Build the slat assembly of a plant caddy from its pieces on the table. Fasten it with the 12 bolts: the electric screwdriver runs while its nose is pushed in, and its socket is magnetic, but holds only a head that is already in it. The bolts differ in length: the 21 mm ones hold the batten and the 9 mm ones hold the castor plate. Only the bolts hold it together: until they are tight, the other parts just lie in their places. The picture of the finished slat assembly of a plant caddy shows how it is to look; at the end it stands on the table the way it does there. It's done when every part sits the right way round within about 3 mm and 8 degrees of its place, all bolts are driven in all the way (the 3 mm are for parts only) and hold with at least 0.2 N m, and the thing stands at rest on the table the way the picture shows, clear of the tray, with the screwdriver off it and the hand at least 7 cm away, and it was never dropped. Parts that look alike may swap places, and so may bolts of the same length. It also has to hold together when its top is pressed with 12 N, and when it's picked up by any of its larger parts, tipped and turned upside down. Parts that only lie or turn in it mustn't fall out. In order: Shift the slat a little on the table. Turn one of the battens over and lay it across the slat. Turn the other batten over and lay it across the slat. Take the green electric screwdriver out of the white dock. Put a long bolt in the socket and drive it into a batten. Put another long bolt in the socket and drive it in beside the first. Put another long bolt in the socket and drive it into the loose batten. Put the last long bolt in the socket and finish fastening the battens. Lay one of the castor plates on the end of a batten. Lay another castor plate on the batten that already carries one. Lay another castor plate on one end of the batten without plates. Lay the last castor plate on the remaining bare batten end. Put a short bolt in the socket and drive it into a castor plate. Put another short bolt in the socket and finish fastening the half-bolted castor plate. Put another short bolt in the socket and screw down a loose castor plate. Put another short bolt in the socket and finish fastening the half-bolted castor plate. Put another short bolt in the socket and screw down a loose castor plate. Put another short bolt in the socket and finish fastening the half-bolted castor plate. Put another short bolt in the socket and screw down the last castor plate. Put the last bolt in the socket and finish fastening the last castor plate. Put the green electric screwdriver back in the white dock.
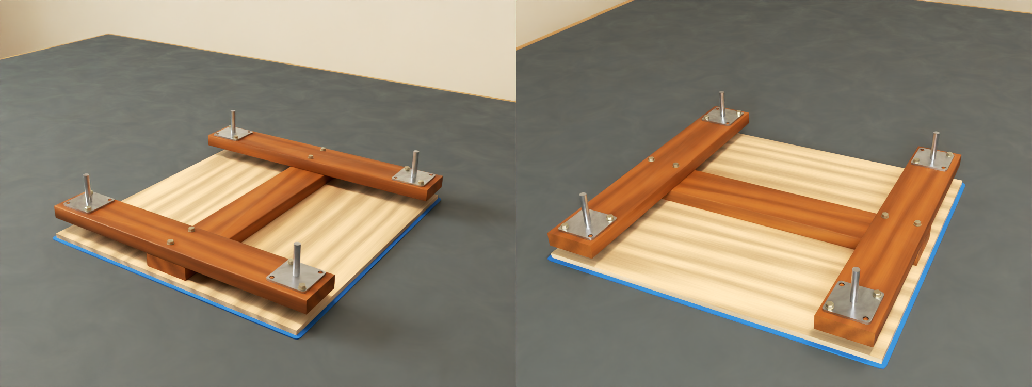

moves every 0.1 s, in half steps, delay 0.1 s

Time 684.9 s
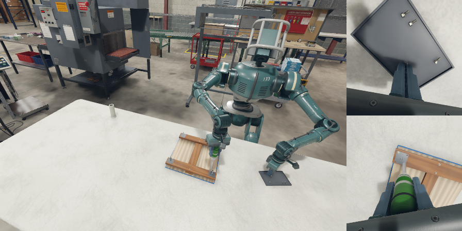C534 R562665404499600498401499483031e544607478 L652706407500600500424500435002e720636434

hold
hold
hold
hold
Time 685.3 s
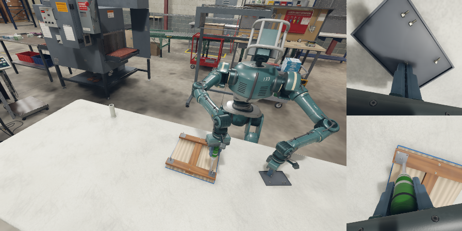C534 R562665404499600498401499483031e544607478 L652706407500600500424500435002e720636434

hold
hold
hold
hold
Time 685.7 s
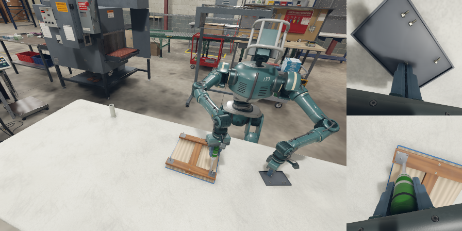C534 R562665404499600498401499483031e544607478 L652706407500600500424500435002e720636434

R500504500 L498498500
R500506500 L498480502
R500508500 L496460502500504502500
R500512500 L490458505499520510500
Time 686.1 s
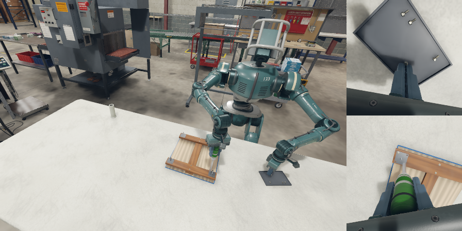C534 R562665404499600498401498483031e544607478 L651702407499600500423499436002e720634434

R500514500 L481464510498538520500
L477470512500546526500
L475476514500550528500
L473478516500552528500
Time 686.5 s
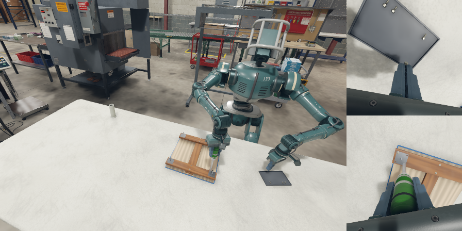C534 R562665404499600498401498483031e544607478 L646694410479598503407481469002e726632435

L472476518498552528500
R500510500 L472476518493550530500e520496506
L475478516489548529500
L475480514485548531500
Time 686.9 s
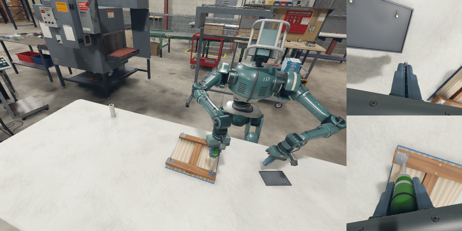C534 R562666404499600498401498483031e544608478 L641689414462592509408462503002e730632437

L473480516483546533500
R500510500 L473480516483546533500
L475482516483546533500
L475484516479544532500
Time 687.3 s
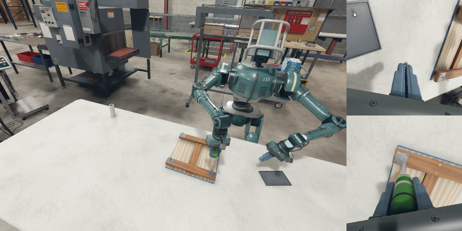C534 R562666404499600498401498483031e544608478 L634685418442580515431442543002e734634440

R500510500 L475484516475542534500
L475484516473538534500
L475486514471536536500
L477486514469536535500
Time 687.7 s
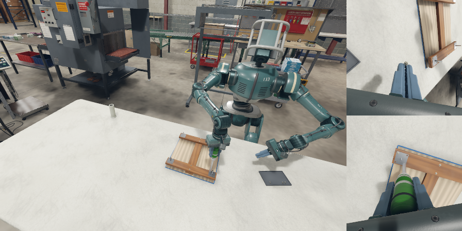C534 R562666404499600498401498483031e544608478 L629681421429568518460439569002e736638443

R500510500 L477486516469534535500
L477488516467532537500
L477490516465530537500e498528518
L477490514463526537500
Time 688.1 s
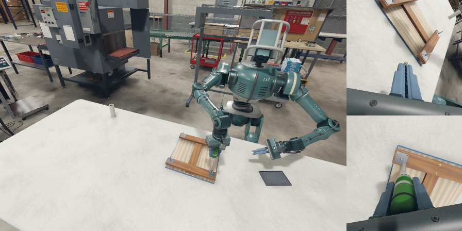C534 R562666404499600498401498483031e544608478 L624678424417551522495453588002e736644447

L477490514461522539500
R500510500 L477492514461520539500
L479492514461520537500
L481492514465518533500
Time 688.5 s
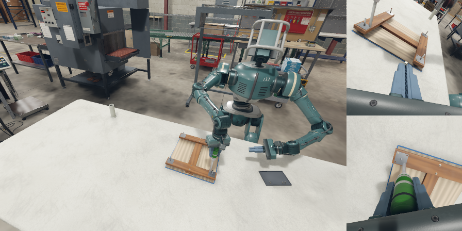C534 R562666404499600498401498483031e544608477 L619676428408532524520484597002e733654453

L485494509474514526500
L492498505485508515500
hold
hold
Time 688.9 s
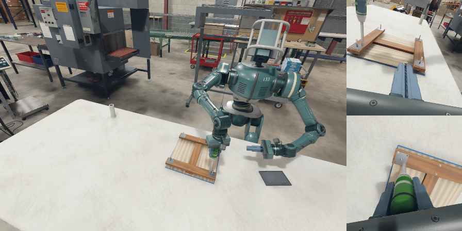C534 R562666404499600498402498482031e544608477 L617675429406523527527499596002e731658456

hold
hold
hold
hold
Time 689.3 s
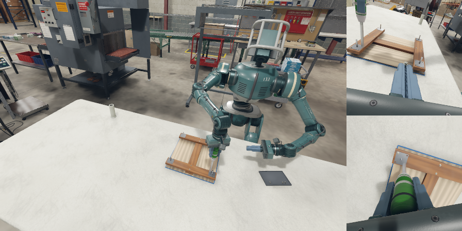C534 R562666404499600498401498483031e544608477 L617675429406523527527499596002e731658456

hold
hold
hold
hold
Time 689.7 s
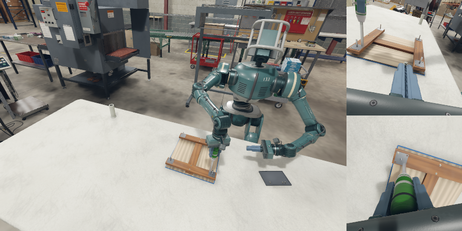C534 R562666404499600498401498483031e544608477 L617675429407523527527499596002e731658456

hold
hold
hold
hold
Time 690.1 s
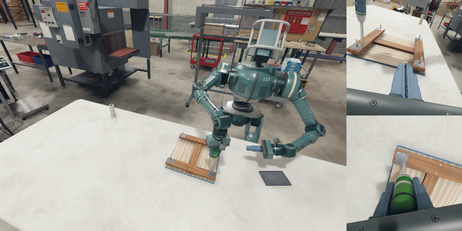C534 R562666404499600498401498483031e544608477 L617675429407523527527499596002e731658456

hold
R500502502
R500498502
R500500502
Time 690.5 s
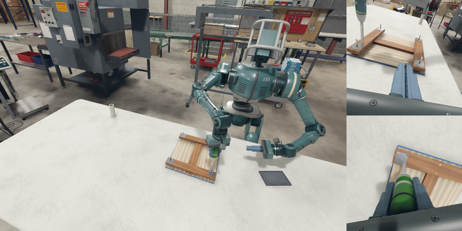C534 R562665404499600498401498483031e543608478 L617675429407523527527499596002e731658456

hold
R500506500
R500510500
R500512500
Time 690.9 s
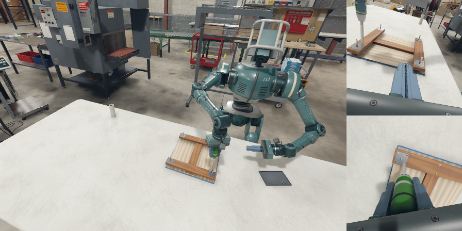C534 R562666404499600498401498483031e543608478 L617675429407523527527499596002e731658456

R500512500
hold
R500510502
hold
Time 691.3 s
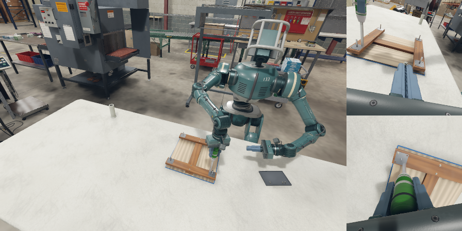C534 R562666404499600498401498483031e543608478 L617675429407523527527499596002e731658456

hold
R500510500
hold
hold
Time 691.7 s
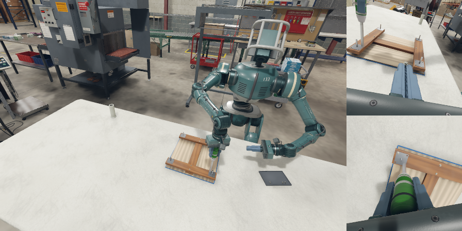C534 R562666404499600498401498483031e543608478 L617675429407523527527499596002e731658456

hold
hold
hold
hold
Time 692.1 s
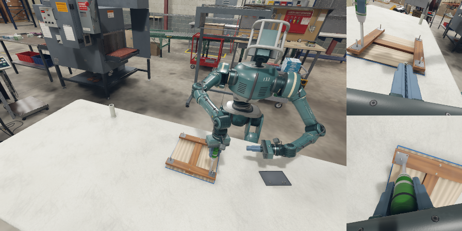C534 R562666404499600498401498483031e543608478 L617675429407523527527499596002e731658456

hold
hold
R500506500 L498500500
R500488500 L488504503
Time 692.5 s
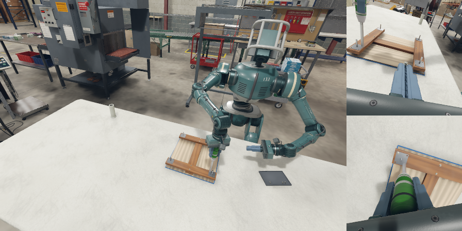C534 R562666404499600498401498483031e543608478 L617675429407523527527499596002e731658456

R502464502e498476500 L475506506
R515436509 L471506508
R535418519 L473504508e485504491
R556428531e493464507 L480506504
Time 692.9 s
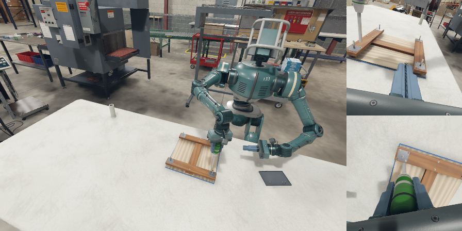C534 R566654407499600498401498483031e542602478 L611677431407523527527499596002e727659455

R571440540 L484504503
R576446545 L486502505
R578448545 L488502505
R582454545 L494502501
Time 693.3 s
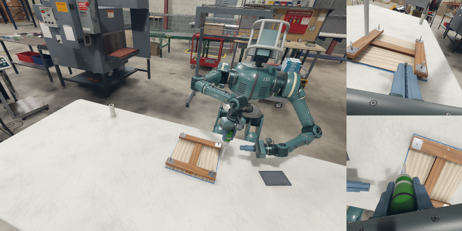C534 R584641417498600498401498483031e542596480 L607677431407523527527499596002e724660454

R584466547e514476495
R586476550
R584488549
R569496540 L500500500
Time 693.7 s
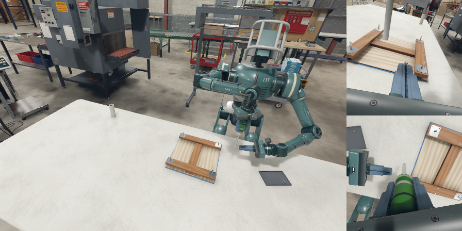C534 R601637427498600498401498483031e546592478 L607677431407523527527499596002e724661454

R552502529
R529510517
R511516507
hold
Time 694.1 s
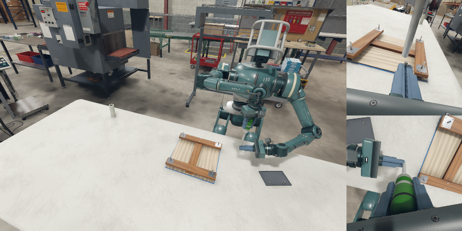C534 R608639431499600499401498483031e548593476 L607677431407523527527499596002e724661454

R500502500
hold
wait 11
R500500502
R500504504
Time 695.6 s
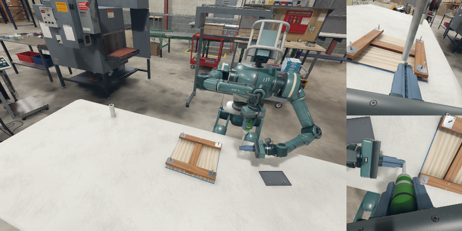C534 R608639431499600499401498483031e548593476 L607677431407523527527499596002e724661454

R499508508
R499508506
R500506502
hold
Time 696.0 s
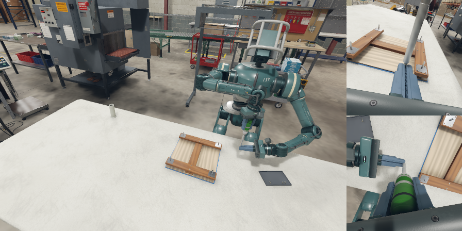C534 R608641432499600498401499483031e547594476 L607677431407523527527499596002e724661454

hold
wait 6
R500500502
R502500502
hold
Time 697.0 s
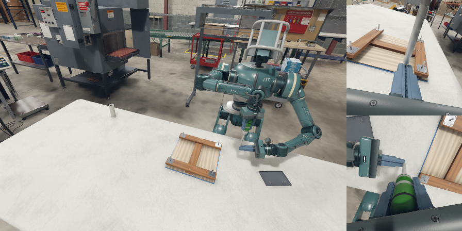C534 R608641432499600498401498483031e547594476 L607677431407523527527499596002e724661453

hold
hold
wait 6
R500500500500508498500e498494502
R500500500500526498500
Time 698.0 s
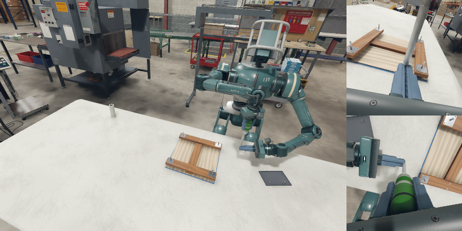C534 R608641432499600499401499486031e547593476 L607678431407524527527499596002e724660454

R502500502500540500500
R502500502502546500500
R502500500502546500500
R500500500500546500500
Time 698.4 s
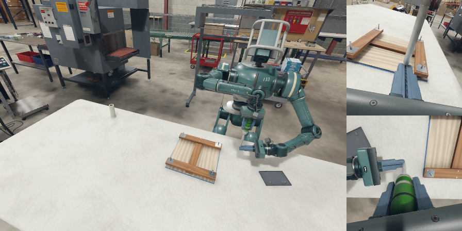C534 R608641432498600499402498519031e548592476 L607678432407524527528499596002e724660454

R500500500500546498500
R500500500500546498500e500492502
R502500500502546500500
R502500500502546500500
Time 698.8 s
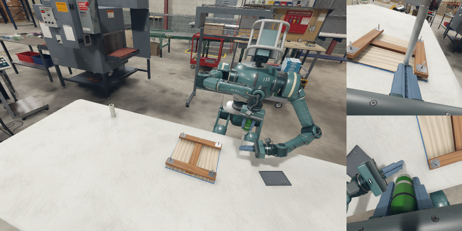C534 R608641432498600500415498552031e548591476 L607677431407523527528499596002e724660454

R502500500500546498500
R500500500500546498500
R502500500500538500500
R502500502500520500500
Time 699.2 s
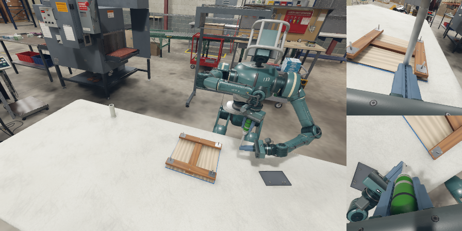C534 R608642432498600500437498577031e548591476 L607677431407523527528499596002e724660454

hold
hold
R500498500502500498500
hold
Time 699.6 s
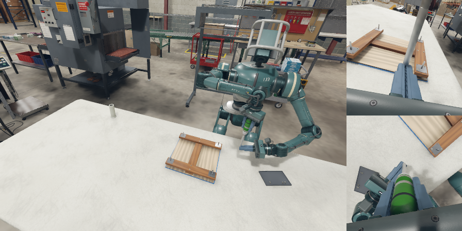C534 R608642432498600500438499579031e548591476 L607677432407523527528499596002e724660454

hold
hold
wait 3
L500500500500500500515
L500500500500500500507
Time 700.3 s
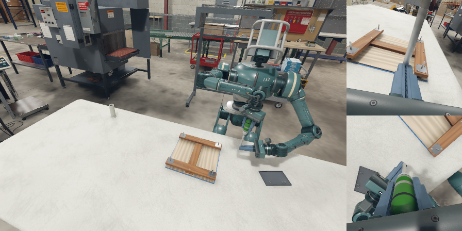C534 R609642432498600500438499579031e548591476 L607677431407523527527499596007e724660454

hold
hold
R494496503500498500500 L508498499
R481488510500494500500 L527494492
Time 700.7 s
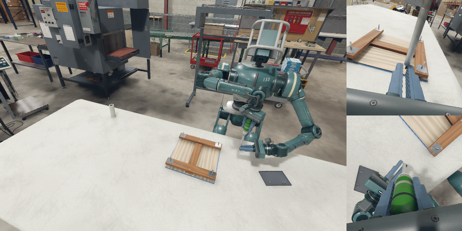C534 R608641432499600501438499578031e547591477 L608677431407523527528499596007e725660454

R462486523500486500500e466490525 L540494483505496492500
R439494537500474500500 L540498475516490479500
R418504545500468500500 L537502469525486468500
R412508547500466500500 L529506468531484461500
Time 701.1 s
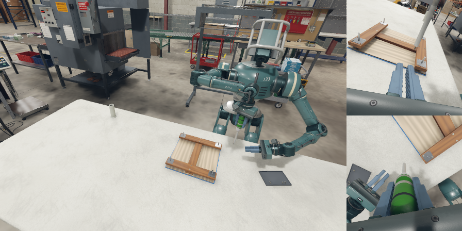C534 R595641439499600500425499566031e536591486 L617677426409534524520485597007e731653451

R412506547500466502500 L527508466534480457500
R412508547502466502500e439512575 L527508466534478455500
R412510547502466500500 L527510466532476457500
R414510547500466500500 L527512464530472456500
